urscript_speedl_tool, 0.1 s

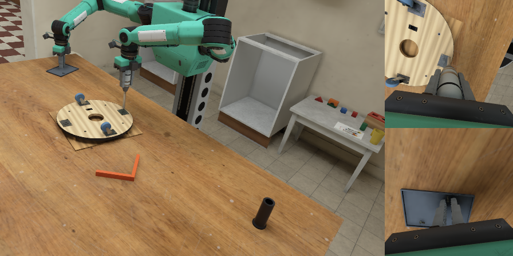R -594 737 1634, 1 100 -1, 8 1 100, 11. L -177 585 1233, -1 100 1, 65 -1 76, 35. Base. Camera 752, 10 52 85, 98 -19 0

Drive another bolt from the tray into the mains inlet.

speedl(in_tool([0.000, 0.000, 0.000, 0.00, 0.00, 0.00]), a=5) # right
rq_move(230) # right
speedl(in_tool([0.000, 0.000, 0.000, 0.00, 0.00, 0.00]), a=5) # left
rq_move(255) # left
set_base([0.000, 0.000, 0.00])
